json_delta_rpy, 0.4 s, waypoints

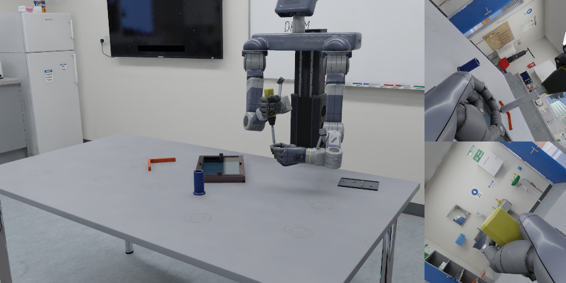R 548 163 338, 64 76 12, 76 -64 6, 0, tips 36 62 104, 20 35 71, 6 34 71, -9 29 68, -21 28 67. L 503 127 156, -23 -97 12, -97 24 6, 0, tips 18 -39 107, 19 -51 108, 7 -45 63, -10 -43 56, -22 -42 51. Base. Camera 1998 937 602, -78 -58 -24, -59 81 -2

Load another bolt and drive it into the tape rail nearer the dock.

{"right": {"position": {"x": -0.2, "y": -0.1, "z": -0.1}, "rotation": {"roll": 0.1, "pitch": 0.1, "yaw": -0.1}, "thumb": {"thumb_x": -2.0, "thumb_y": 11.2, "thumb_z": -7.1}, "index": {"index_x": 0.0, "index_y": 9.0, "index_z": -18.0}, "middle": {"middle_x": 0.6, "middle_y": 10.0, "middle_z": -17.0}, "ring": {"ring_x": -2.0, "ring_y": 12.9, "ring_z": -17.1}, "little": {"little_x": -2.0, "little_y": 12.0, "little_z": -23.0}}, "left": {"position": {"x": -0.5, "y": 2.4, "z": 0.8}, "rotation": {"roll": 4.5, "pitch": 0.3, "yaw": -0.1}, "thumb": {"thumb_x": 2.9, "thumb_y": -17.8, "thumb_z": -12.5}, "index": {"index_x": 2.8, "index_y": 15.0, "index_z": -10.4}, "middle": {"middle_x": 0.0, "middle_y": 0.0, "middle_z": -0.1}, "ring": {"ring_x": -0.1, "ring_y": -0.2, "ring_z": -0.1}, "little": {"little_x": 0.3, "little_y": 0.0, "little_z": -0.1}}}
